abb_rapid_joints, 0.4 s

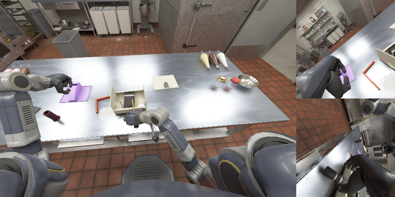R joints -1 3 -33 113 22 -73 -70, 372 58 100, 50 7 -86, -12 99 1, 57, tips 15 11 125, 21 83 125, 4 84 126, -12 84 121, -28 86 109. L joints 67 50 -42 102 46 -89 -2, 505 397 262, 14 0 -99, -99 0 -14, 3, tips 18 -34 106, 18 -60 108, 6 -44 74, -10 -40 66, -21 -39 60. Torso joints 580. Base. Camera 106 -4 673, 59 -5 -80, -7 -100 0
T_ROB_R: MoveAbsJ [-1.5,2.6,-33.3,112.9,22.3,-72.7,-70.4], vmax, fine, tool0;
T_ROB_R: g_MoveTo 57.1;
T_ROB_R: Set_thumb [15.3,11.0,124.6];
T_ROB_R: Set_index [20.8,82.8,125.4];
T_ROB_R: Set_middle [3.9,83.5,125.5];
T_ROB_R: Set_ring [-12.1,83.8,121.5];
T_ROB_R: Set_little [-27.8,86.2,109.4];
T_ROB_L: MoveAbsJ [66.8,49.7,-41.8,102.2,46.1,-88.8,-1.7], vmax, fine, tool0;
T_ROB_L: g_MoveTo 3.4;
T_ROB_L: Set_thumb [17.6,-33.6,106.1];
T_ROB_L: Set_index [18.4,-60.0,107.7];
T_ROB_L: Set_middle [6.4,-44.1,73.7];
T_ROB_L: Set_ring [-10.1,-39.8,66.0];
T_ROB_L: Set_little [-21.4,-39.1,59.6];
Set_torso [580.4];
Set_base [0.0,0.0,0.0];

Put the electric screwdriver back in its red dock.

T_ROB_R: MoveAbsJ [-1.5,2.9,-33.2,111.9,22.6,-72.1,-70.6], vmax, fine, tool0;
T_ROB_R: g_MoveTo 57.6;
T_ROB_R: Set_thumb [15.4,10.5,124.6];
T_ROB_R: Set_index [20.7,83.0,125.3];
T_ROB_R: Set_middle [3.9,83.9,125.5];
T_ROB_R: Set_ring [-12.1,83.6,121.5];
T_ROB_R: Set_little [-27.7,86.1,109.4];
T_ROB_L: g_MoveTo 3.2;
T_ROB_L: Set_index [18.1,-59.3,107.6];
T_ROB_L: Set_middle [6.3,-44.2,73.1];
T_ROB_L: Set_ring [-10.1,-40.5,65.2];
T_ROB_L: Set_little [-21.2,-39.1,59.3];
Set_base [0.0,-0.1,0.0];
